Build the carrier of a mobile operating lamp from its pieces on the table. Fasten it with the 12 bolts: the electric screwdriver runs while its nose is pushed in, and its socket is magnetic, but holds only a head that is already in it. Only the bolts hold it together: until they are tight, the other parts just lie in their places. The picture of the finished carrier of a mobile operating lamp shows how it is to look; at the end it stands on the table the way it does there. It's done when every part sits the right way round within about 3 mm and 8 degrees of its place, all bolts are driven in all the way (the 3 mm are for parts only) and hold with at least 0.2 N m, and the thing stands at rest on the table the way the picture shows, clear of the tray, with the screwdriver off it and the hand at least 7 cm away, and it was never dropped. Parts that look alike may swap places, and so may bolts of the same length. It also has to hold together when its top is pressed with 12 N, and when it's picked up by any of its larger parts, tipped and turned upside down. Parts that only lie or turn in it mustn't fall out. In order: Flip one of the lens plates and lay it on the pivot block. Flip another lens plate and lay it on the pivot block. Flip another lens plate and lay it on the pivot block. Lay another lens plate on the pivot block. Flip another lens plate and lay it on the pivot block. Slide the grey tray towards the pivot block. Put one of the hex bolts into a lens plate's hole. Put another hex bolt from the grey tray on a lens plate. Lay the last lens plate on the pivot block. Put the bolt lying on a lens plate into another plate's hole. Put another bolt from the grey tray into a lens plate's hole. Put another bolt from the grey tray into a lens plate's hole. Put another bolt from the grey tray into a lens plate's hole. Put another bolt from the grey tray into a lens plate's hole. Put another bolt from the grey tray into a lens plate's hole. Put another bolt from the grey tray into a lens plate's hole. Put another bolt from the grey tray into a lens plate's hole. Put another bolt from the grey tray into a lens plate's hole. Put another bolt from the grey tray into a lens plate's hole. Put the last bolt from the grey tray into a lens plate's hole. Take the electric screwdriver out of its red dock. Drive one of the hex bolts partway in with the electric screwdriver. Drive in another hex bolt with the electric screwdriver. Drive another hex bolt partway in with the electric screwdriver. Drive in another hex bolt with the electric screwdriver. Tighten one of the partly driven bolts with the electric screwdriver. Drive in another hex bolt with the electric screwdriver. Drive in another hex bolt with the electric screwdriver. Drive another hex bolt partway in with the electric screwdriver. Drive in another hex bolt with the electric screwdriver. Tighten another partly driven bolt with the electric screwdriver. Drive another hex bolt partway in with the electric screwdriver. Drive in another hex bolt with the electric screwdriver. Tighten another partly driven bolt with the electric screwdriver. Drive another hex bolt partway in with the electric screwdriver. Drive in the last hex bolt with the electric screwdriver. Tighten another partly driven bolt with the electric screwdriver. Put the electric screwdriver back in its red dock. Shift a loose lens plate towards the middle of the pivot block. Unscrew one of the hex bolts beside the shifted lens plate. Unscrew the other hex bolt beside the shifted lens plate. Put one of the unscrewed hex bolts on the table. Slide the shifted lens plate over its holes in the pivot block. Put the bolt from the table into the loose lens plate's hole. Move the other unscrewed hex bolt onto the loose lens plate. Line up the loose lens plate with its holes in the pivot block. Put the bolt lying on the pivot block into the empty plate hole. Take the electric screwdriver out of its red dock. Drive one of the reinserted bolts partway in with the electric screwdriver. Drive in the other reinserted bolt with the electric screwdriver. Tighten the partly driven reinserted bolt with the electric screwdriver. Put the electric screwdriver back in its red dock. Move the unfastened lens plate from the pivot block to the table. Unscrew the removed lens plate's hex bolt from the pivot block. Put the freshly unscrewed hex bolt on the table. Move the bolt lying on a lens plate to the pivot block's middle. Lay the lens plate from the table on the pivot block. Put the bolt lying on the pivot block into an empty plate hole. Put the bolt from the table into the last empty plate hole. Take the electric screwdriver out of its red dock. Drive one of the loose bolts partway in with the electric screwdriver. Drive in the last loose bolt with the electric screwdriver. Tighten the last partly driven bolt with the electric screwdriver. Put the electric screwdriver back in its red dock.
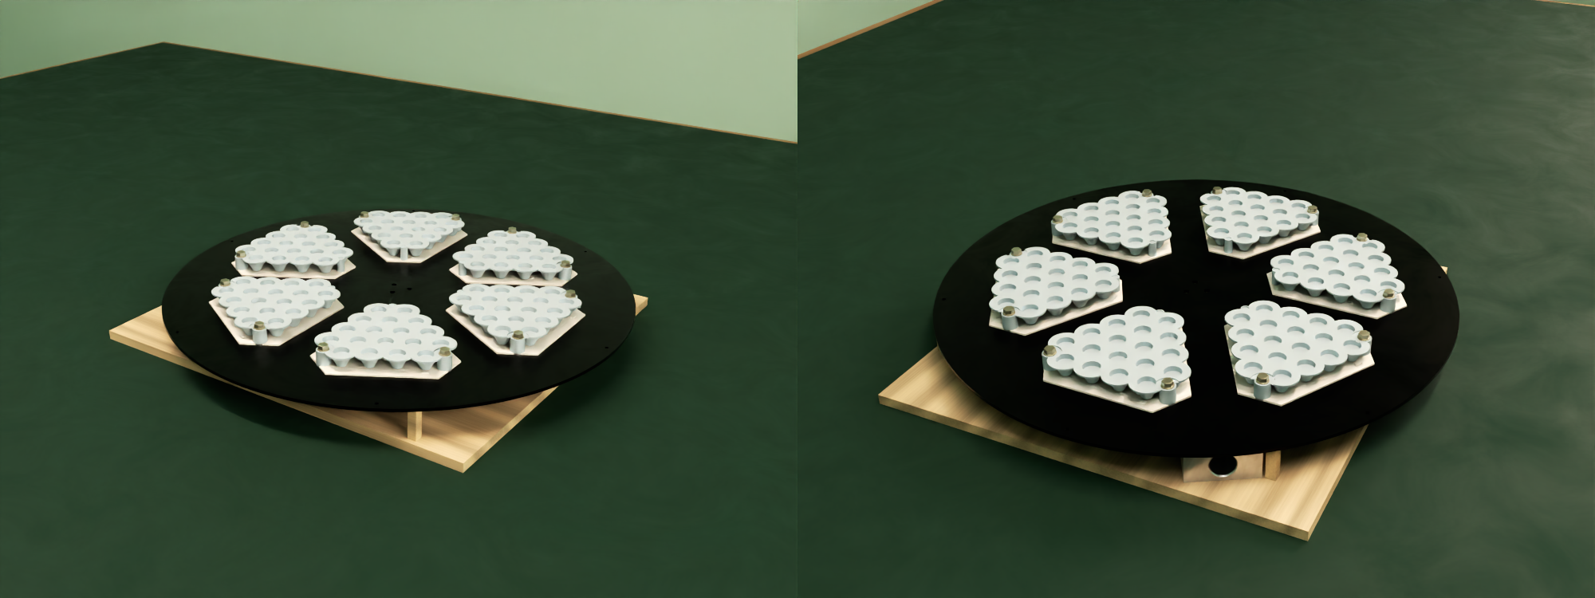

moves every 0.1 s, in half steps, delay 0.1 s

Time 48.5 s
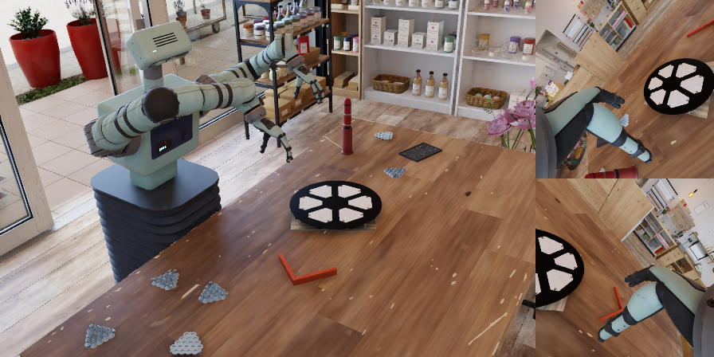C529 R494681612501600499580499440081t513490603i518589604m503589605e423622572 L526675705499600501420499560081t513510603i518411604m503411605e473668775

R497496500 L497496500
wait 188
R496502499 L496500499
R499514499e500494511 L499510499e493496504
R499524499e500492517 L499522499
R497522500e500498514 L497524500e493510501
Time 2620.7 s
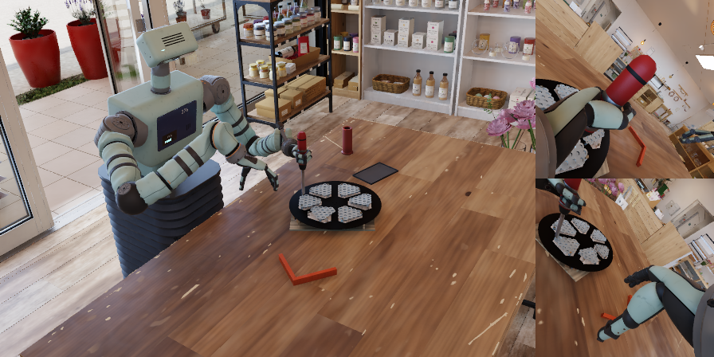C529 R478700599502600500600498496081t513489603i518587605m503589605e394687569 L512709646469500405405491531000t529447586i516470558m504470558e468739751

hold
hold
hold
hold
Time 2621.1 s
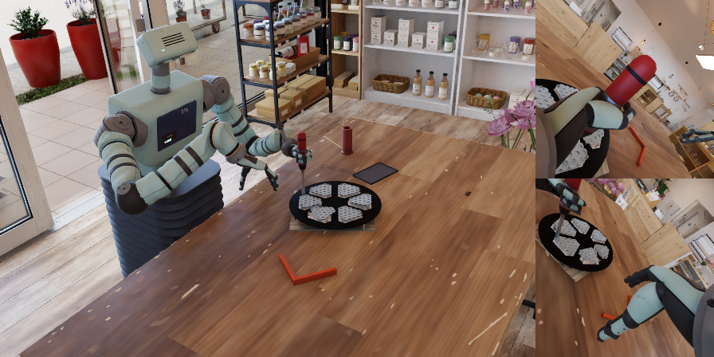C529 R478700599502600500600498496081t513489603i518587605m503589605e394687569 L512709646469500405405491531000t529447586i516470558m504470558e468739751

hold
hold
hold
hold
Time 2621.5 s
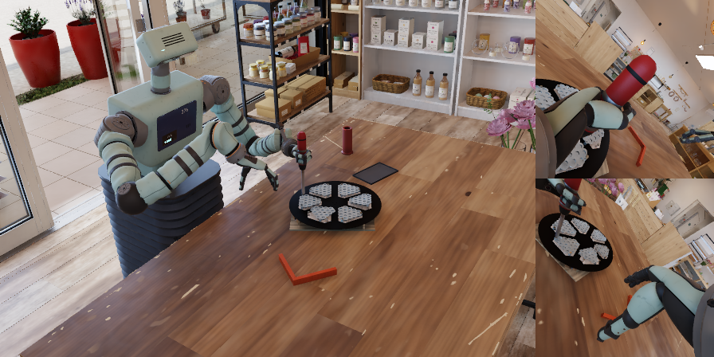C529 R478700599502600500600498495081t513489603i518587605m503589605e394687569 L512709646469500405405491531000t529447586i516470558m504470558e468739751

hold
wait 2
Li502492489
hold
hold
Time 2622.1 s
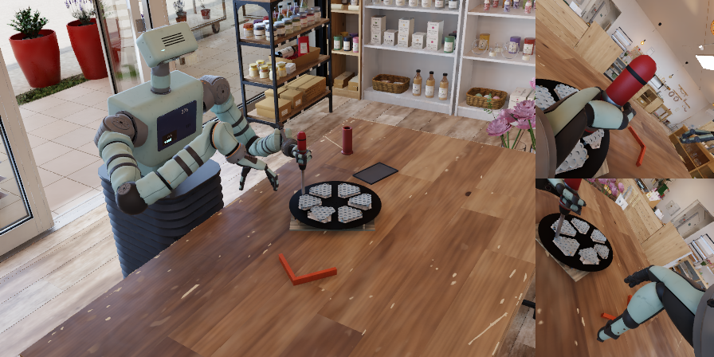C529 R478700599502600500600498496081t513489603i518587605m503589605e394687569 L512709646469500405405491531000t529447586i517470558m504470558e468739751

Lm501492490
hold
hold
hold
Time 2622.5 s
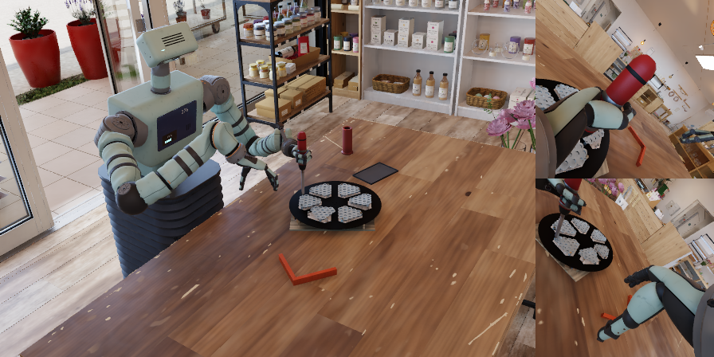C529 R478700599502600500600498495081t513489603i518587605m503589605e394687569 L512709646469500405405491531000t529447586i517470558m505470557e468739751

Lm500492491
hold
hold
hold
hold
hold
Li501492489
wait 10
Lm500492491
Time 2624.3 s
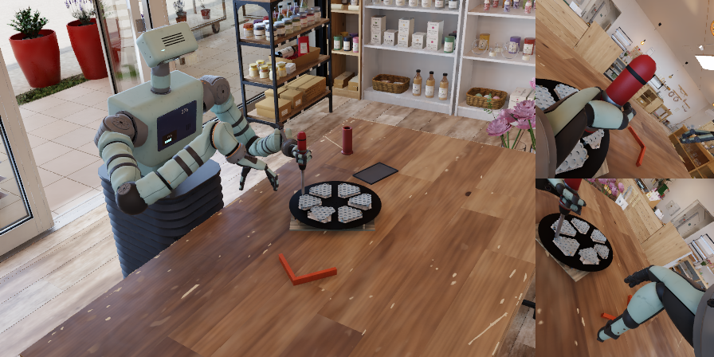C529 R478700599502600500600498495081t513489603i518587605m503589605e394687569 L512709646469500405405491531000t529447586i517470558m505470557e468739751

hold
hold
hold
hold
hold
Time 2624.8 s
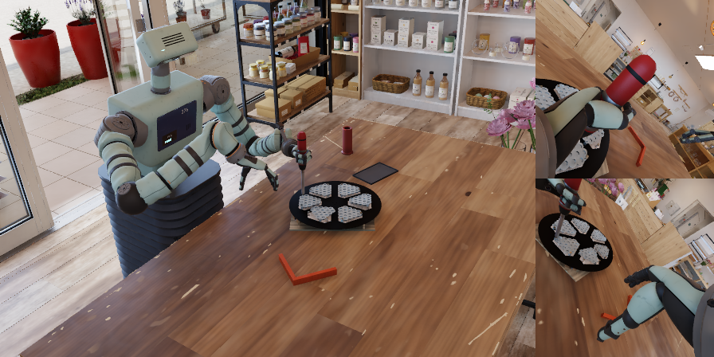C529 R478700599502600500600498495081t513489603i518587605m503589605e394687569 L512709646469500405405491531000t529447586i517470558m505470557e468739751

hold
hold
hold
hold
hold
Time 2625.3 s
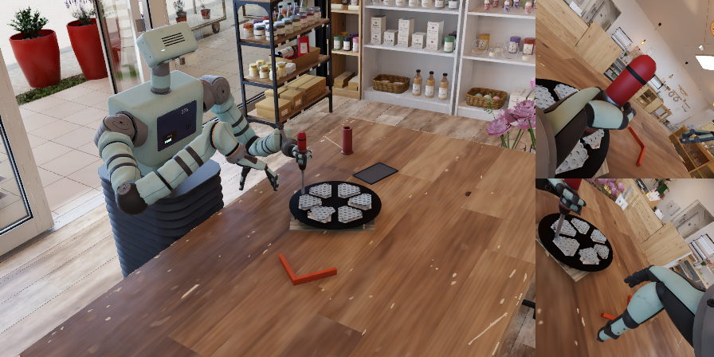C529 R478700599502600500600498495081t513489603i518587605m503589605e394687569 L512709646469500405405491531000t529447586i517470558m505470557e468739751

hold
hold
Lm500491492
hold
hold
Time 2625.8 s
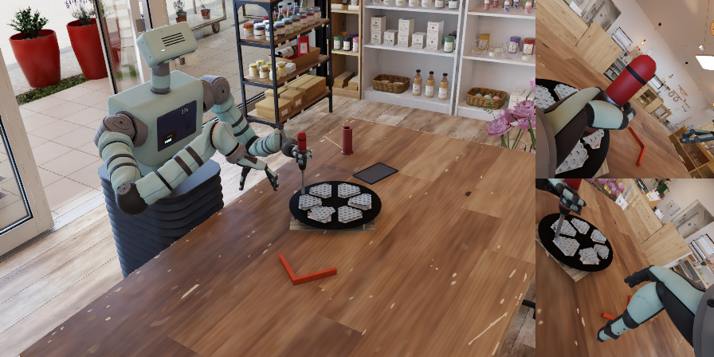C529 R478700599502600500600498495081t513489603i518587605m503589605e394687569 L512709646469500405405491531000t529447586i517470558m505470558e468739751

hold
hold
Lm500492491
hold
hold
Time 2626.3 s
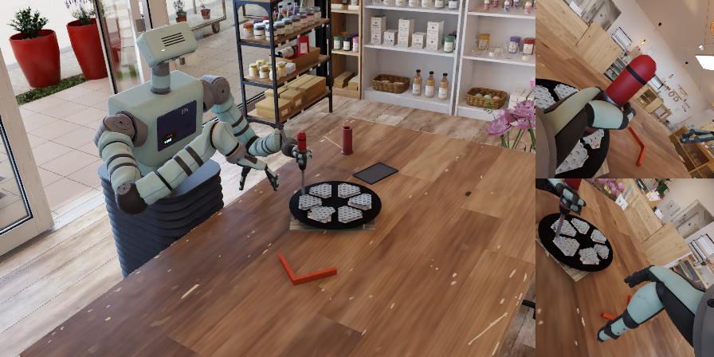C529 R478700599502600500600498495081t513489603i518587605m503589605e394687569 L512709646469500405405491531000t529447586i517470558m504470558e468739751

hold
hold
hold
hold
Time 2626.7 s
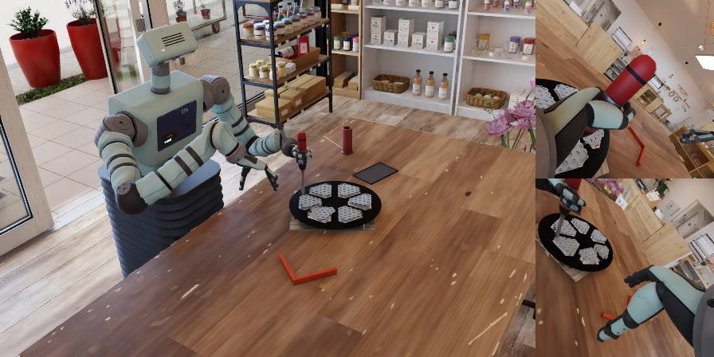C529 R478700599502600500600498496081t513489603i518587605m503589605e394687569 L512709646469500405405491531000t529447586i517470558m504470558e468739751

hold
hold
hold
hold
Li501492489
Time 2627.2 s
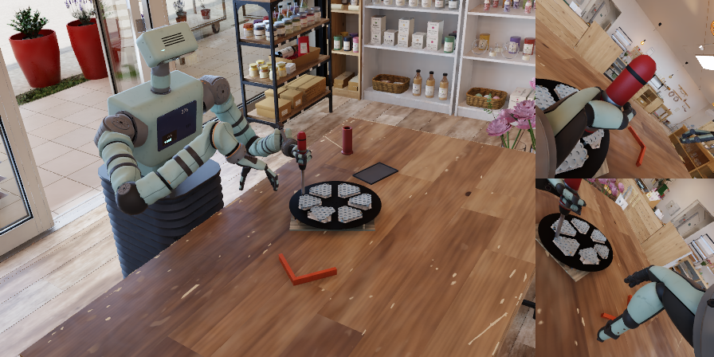C529 R478700599502600500600498495081t513489603i518587605m503589605e394687569 L512709646469500405405491531000t529447586i517470558m504470558e468739751

hold
hold
hold
hold
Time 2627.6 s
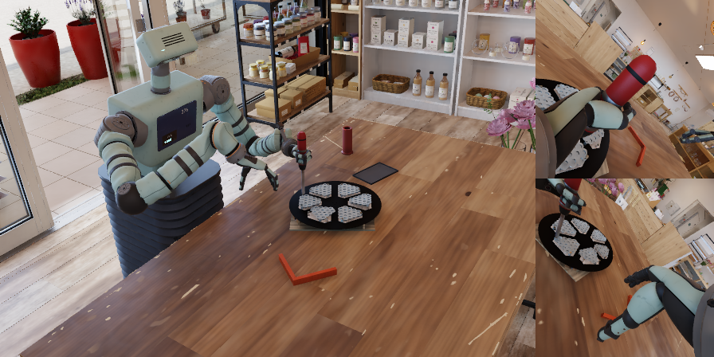C529 R478700599502600500600498495081t513489603i518587605m503589605e394687569 L512709646469500405405491531000t529447586i516470558m504470558e468739751

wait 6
Lm501492490
hold
hold
hold
hold
Lm500492491
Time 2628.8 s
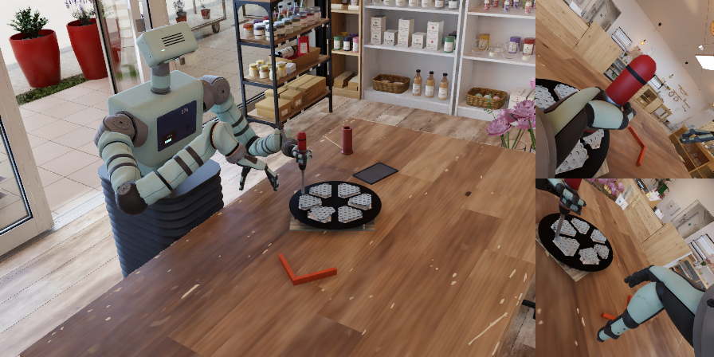C529 R478700599502600500600498496081t513489603i518587605m503589605e394687569 L512709646469500405405491531000t529447586i516470558m505470557e468739751

hold
hold
hold
hold
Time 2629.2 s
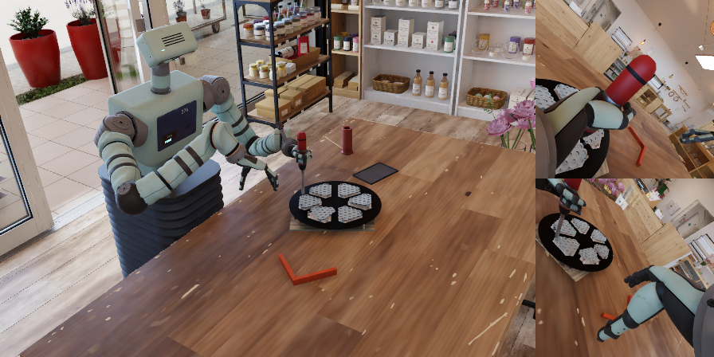C529 R478700599502600500600498495081t513489603i518587605m503589605e394687569 L512709646469500405405491531000t529447586i516470558m505470557e468739751

hold
hold
hold
hold
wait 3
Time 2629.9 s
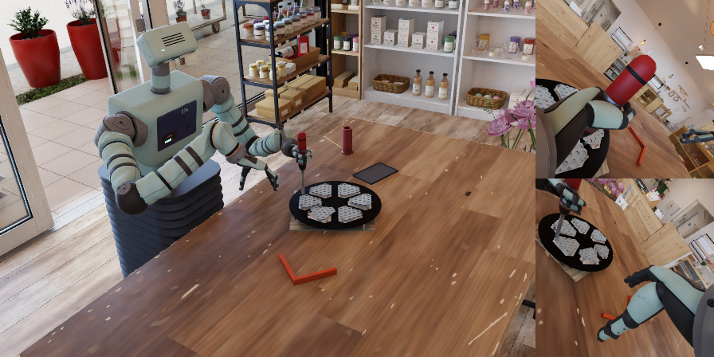C529 R478700599502600500600498496081t513489603i518587605m503589605e394687569 L512709646469500405405491531000t529447586i516470558m505470557e468739751

hold
hold
hold
hold
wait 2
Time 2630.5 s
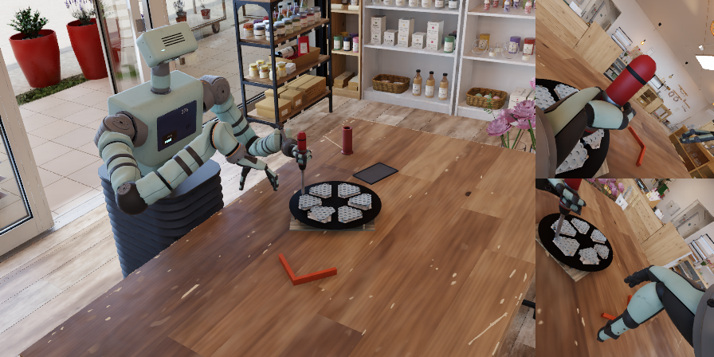C529 R478700599502600500600498496081t513489603i518587605m503589605e394687569 L512709646469500405405491531000t529447586i516470558m505470557e468739751

hold
hold
hold
hold
hold
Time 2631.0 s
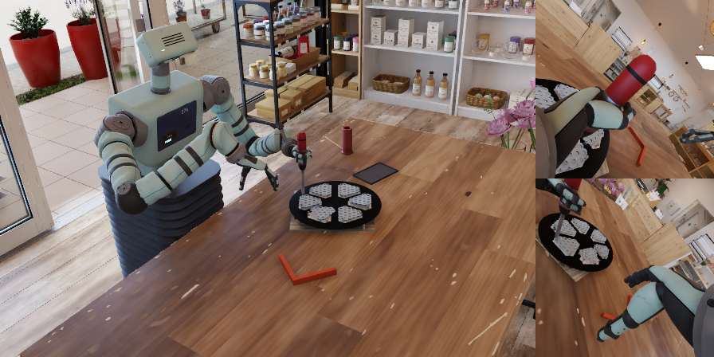C529 R478700599502600500600498495081t513489603i518587605m503589605e394687569 L512709646469500405405491531000t529447586i516470558m505470557e468739751

hold
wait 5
Li502492489
hold
hold
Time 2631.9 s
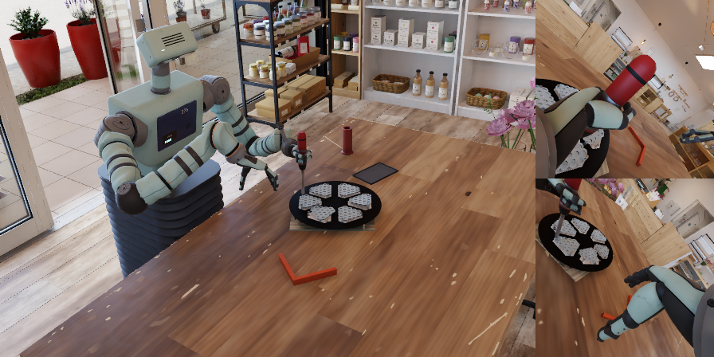C529 R478700599502600500600498495081t513489603i518587605m503589605e394687569 L512709646469500405405491531000t529447586i517470558m505470557e468739751

hold
Lm500491492
hold
hold
hold
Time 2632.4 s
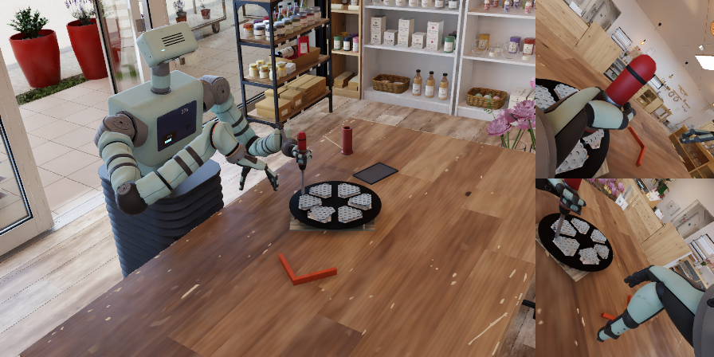C529 R478700599502600500600498496081t513489603i518587605m503589605e394687569 L512709646469500405405491531000t529447586i517470558m505470558e468739751

Lm500492491
hold
hold
Li501492489
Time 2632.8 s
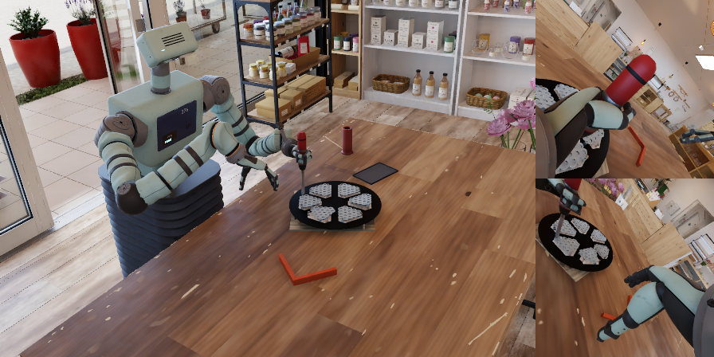C529 R478700599502600500600498495081t513489603i518587605m503589605e394687569 L512709646469500405405491531000t529447586i517470558m505470558e468739751

hold
hold
hold
hold
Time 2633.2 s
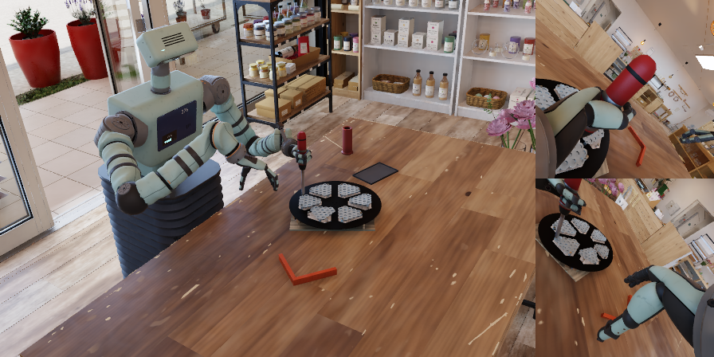C529 R478700599502600500600498496081t513489603i518587605m503589605e394687569 L512709646469500405405491531000t529447586i517470558m504470558e468739751

hold
hold
hold
hold
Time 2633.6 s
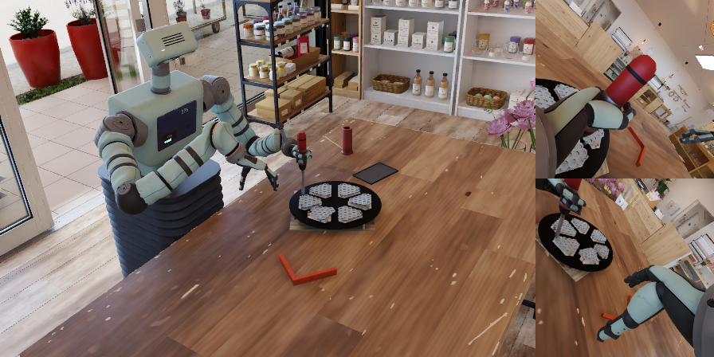C529 R478700599502600500600498495081t513489603i518587605m503589605e394687569 L512709646469500405405491531000t529447586i517470558m504470558e468739751

hold
hold
hold
hold
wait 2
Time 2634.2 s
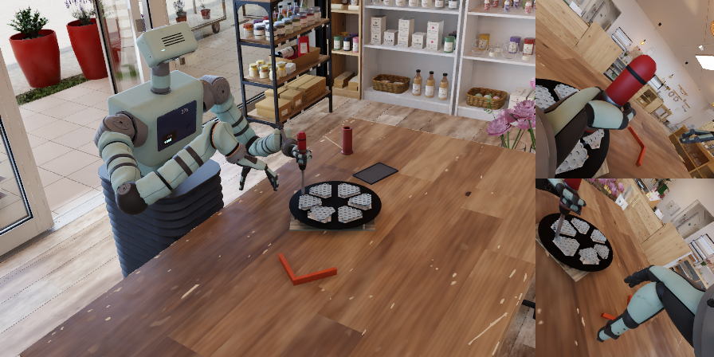C529 R478700599502600500600498495081t513489603i518587605m503589605e394687569 L512709646469500405405491531000t529447586i517470558m504470558e468739751

hold
hold
hold
hold
hold
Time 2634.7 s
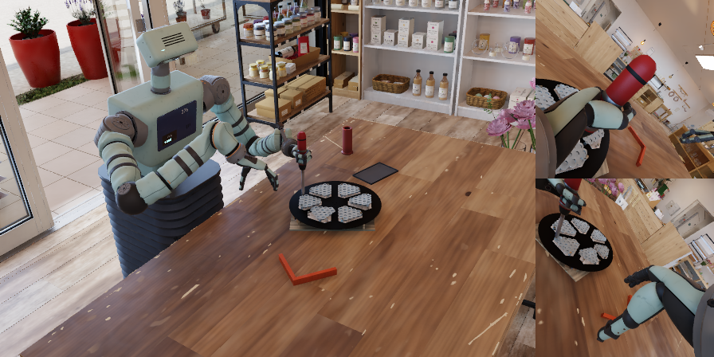C529 R478700599502600500600498496081t513489603i518587605m503589605e394687569 L512709646469500405405491531000t529447586i517470558m504470558e468739751

Lm500492490
hold
hold
hold
L499500501
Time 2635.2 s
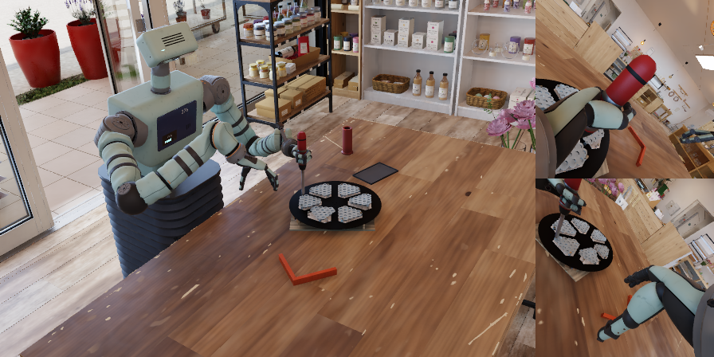C529 R478700599502600500600498495081t513489603i518587605m503589605e394687569 L512709646469500405405491531000t529447586i517470558m504470557e468739751

L497502500500500500500
L497506500
L499508499499500501500m501492491
L500508500
hold
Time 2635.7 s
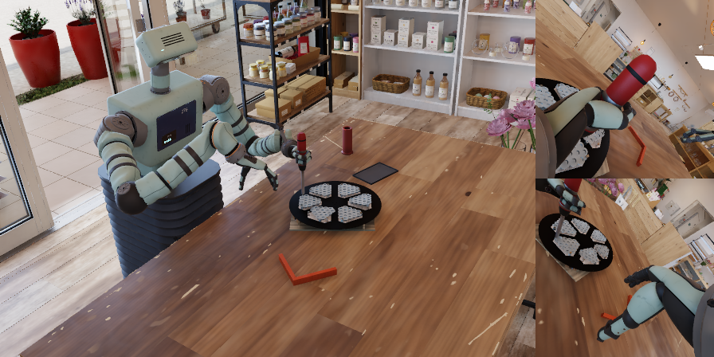C529 R478700599502600500600498495081t513489603i518587605m503589605e394687569 L512710646469500405405491531000t529447586i517470558m505470557e468739752

hold
L497502500
hold
Lm500492491
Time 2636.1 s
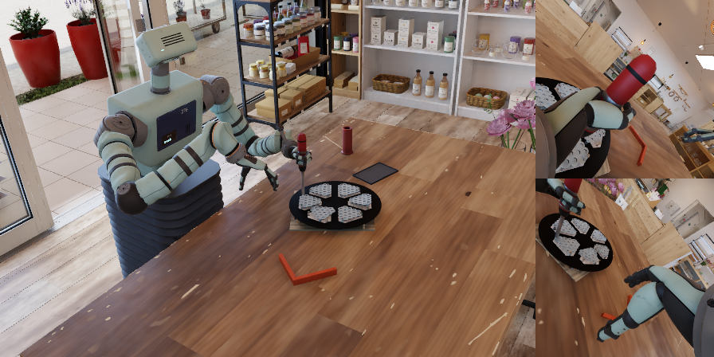C529 R478700599502600500600498495081t513489603i518587605m503589605e394687569 L512710646469500405405491531000t529447586i517470558m505470557e468739752

L500502500
hold
L499502501
hold
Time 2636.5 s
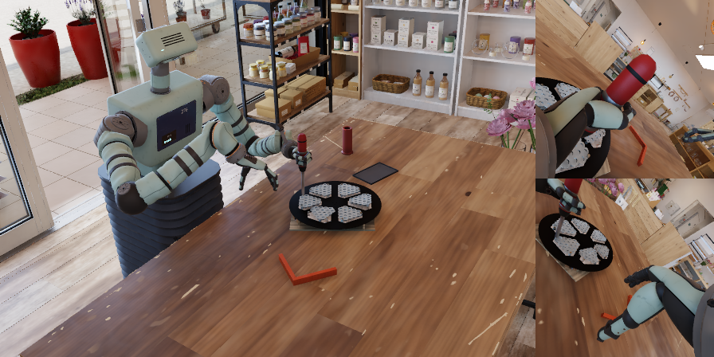C529 R478700599502600500600498495081t513489603i518587605m503589605e394687569 L512710646469500405405491531000t529447586i517470558m505470557e468739752

hold
hold
Lm499492491
L499502499i500492489
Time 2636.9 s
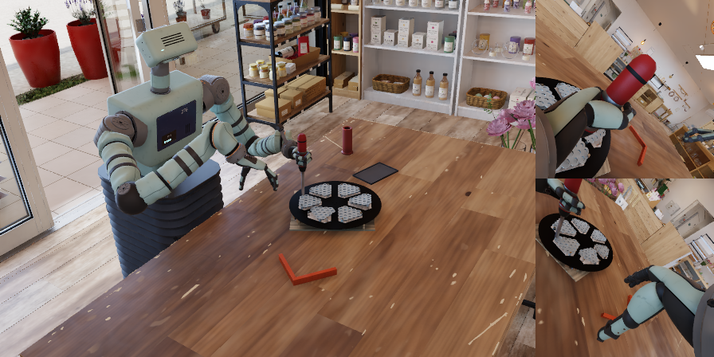C529 R478700599502600500600498495081t513489603i518587605m503589605e394687569 L512710646469500405405491531000t529447586i517470558m505470557e468739752

L499504499
hold
hold
L501504501
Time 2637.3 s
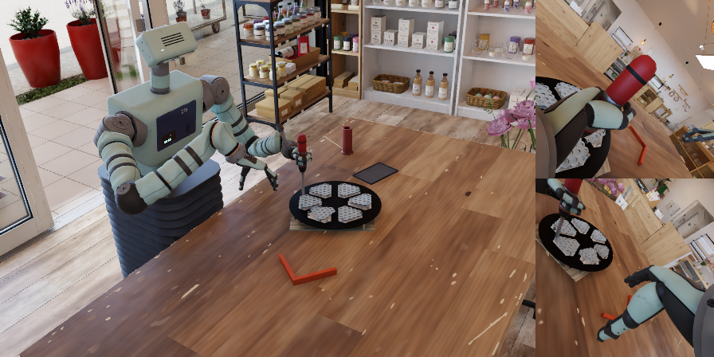C529 R478700599502600500600498495081t513489603i518587605m503589605e394687569 L512711646469500405405491531000t529447586i516470558m504470557e468740751

Li501492489
L499502501t500497499m501491491
hold
Lt499496498i502492489
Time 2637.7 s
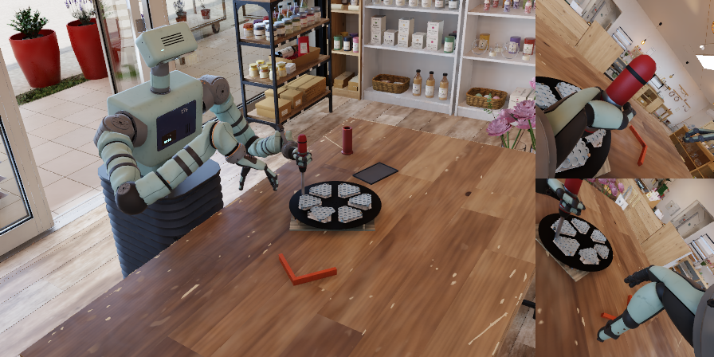C529 R478700599502600500600498495081t513489603i518587605m503589605e394687569 L512711646469500405405491531000t529447586i516470558m505470557e468740752

hold
hold
L497502500t499498499
L497504500
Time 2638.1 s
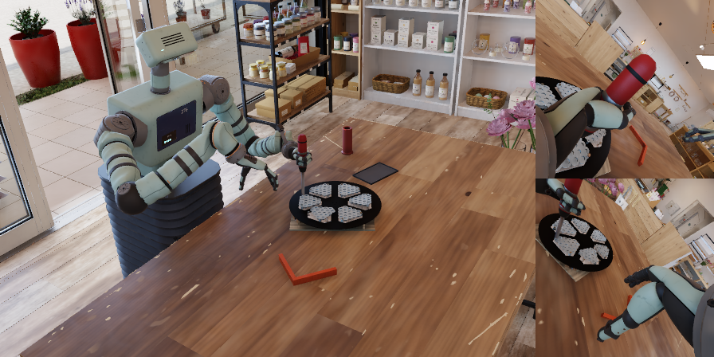C529 R478700599502600500600498496081t513489603i518587605m503589605e394687569 L512711646469500405405491531000t529446586i517470558m505470557e468740752

hold
hold
hold
hold
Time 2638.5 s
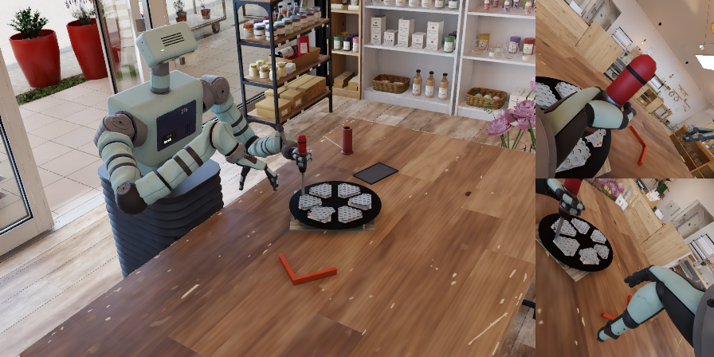C529 R478700599502600500600498495081t513489603i518587605m503589605e394687569 L512711646469500405405491531000t529447587i517470558m505470557e468740752

Lm500491492
L499500501
L499496501
L497492500500500500500
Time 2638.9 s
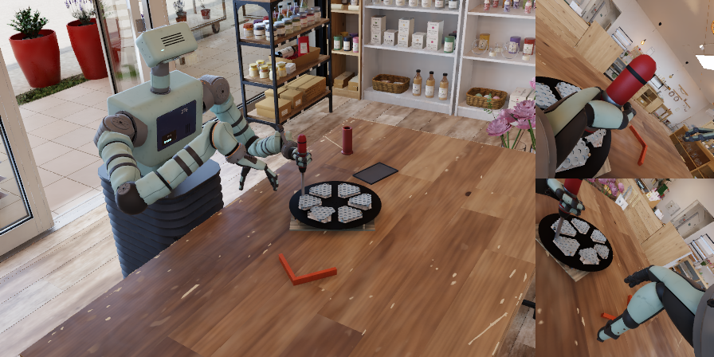C529 R478700599502600500600498495081t513489603i518587605m503589605e394687569 L512711646469500405405491531000t529447587i517470558m505470558e468740752

L497490500
L499486501
L497482503
L497484503i501492488m499492491
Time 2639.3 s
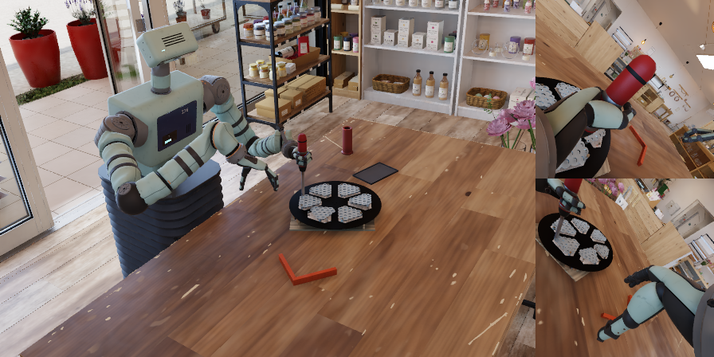C529 R479700598502600500600498496081t513489603i518587605m503589605e394686569 L512709646469500405405491531000t529447587i517470558m505470558e468740751

L497486503
L497490500
L497494500m500492491
hold
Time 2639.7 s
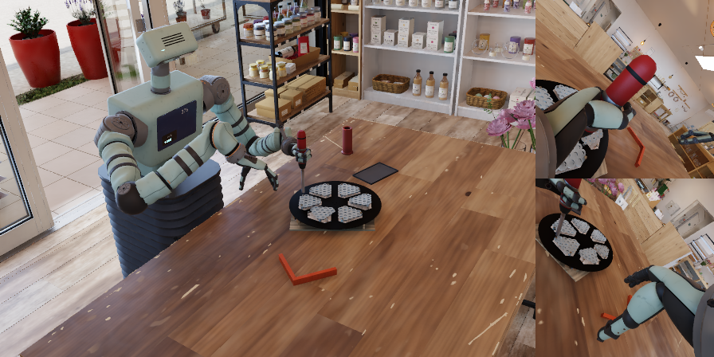C529 R478700599502600500600498495081t513489603i518587605m503589605e394686569 L512707646469500405405491531000t529447587i516470558m504470558e469739751

L499496501m501492491
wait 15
Li502492489
hold
hold
hold
hold
hold
hold
hold
Li501492489
Lm500492490
hold
hold
hold
hold
hold
hold
Lm501492491
hold
hold
hold
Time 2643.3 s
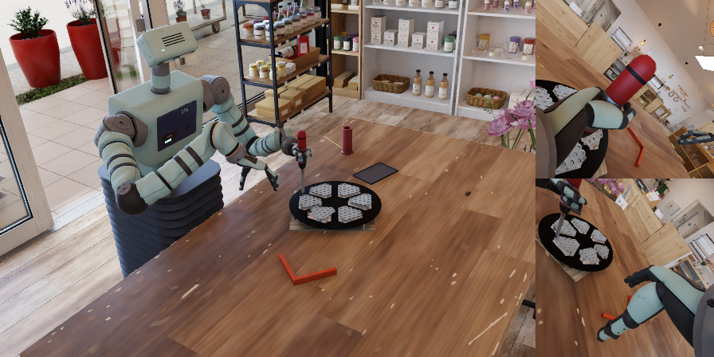C529 R478700599502600500600498496081t513489603i518587605m503589605e394687569 L512707646469500405405491531000t529447587i517470558m505470557e469739751

hold
hold
hold
Lm500492491
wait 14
Lm500491492
hold
hold
hold
hold
L497492497
L496486490501504499500m500492491
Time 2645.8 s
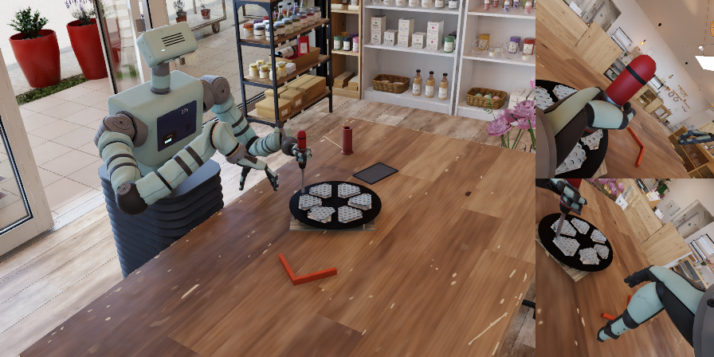C529 R478700599502600500600498495081t513489603i518587605m503589605e394687569 L512707646469500405405491531000t529447587i517470558m505470558e469739750

L489484469501510499500
L484484449500516500500
L484488438500520500500
L485492439501520499500
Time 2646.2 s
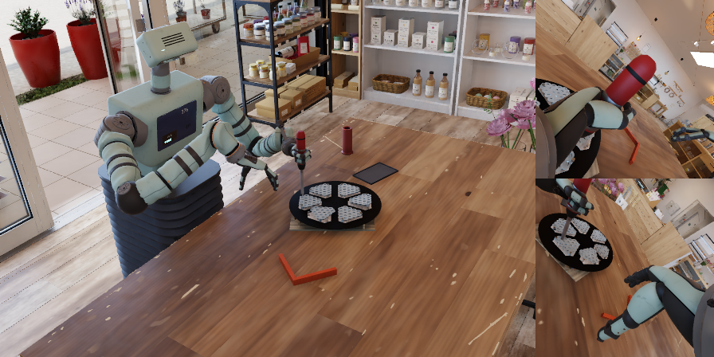C529 R478700599502600500600498495081t513489603i518587605m503589605e394687569 L510705637461500408409491539000t529447587i517470558m504470558e477737744

L488496462501512499500
L492500486
L496498499500502500500
hold
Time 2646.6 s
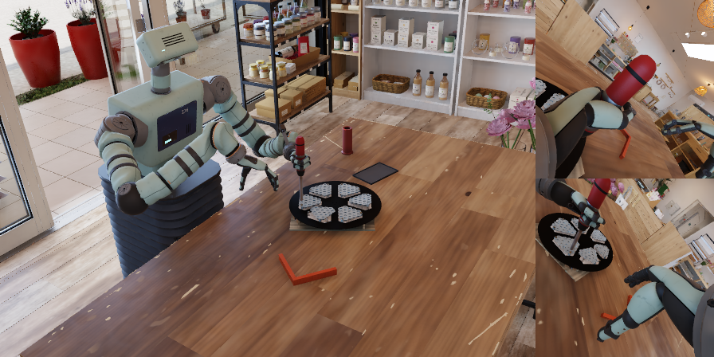C529 R478700598502600500600498496081t513489603i518587605m503589605e394686569 L508705629454500411412491546000t529447587i517470558m504470558e480735741

L499496501
L497496500501500499500
hold
hold
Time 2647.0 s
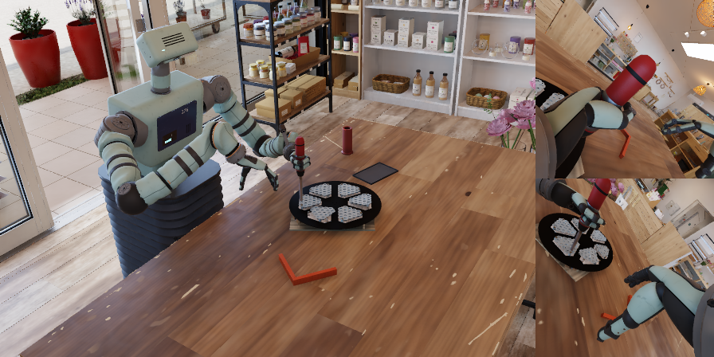C529 R478700599502600500600498495081t513489603i518587605m503589605e394687569 L508705629453500412412491547000t529447587i517470558m504470558e480735740

hold
hold
hold
hold
hold
hold
Li502492489m500492490
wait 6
Li501492489
hold
Lm501492491
hold
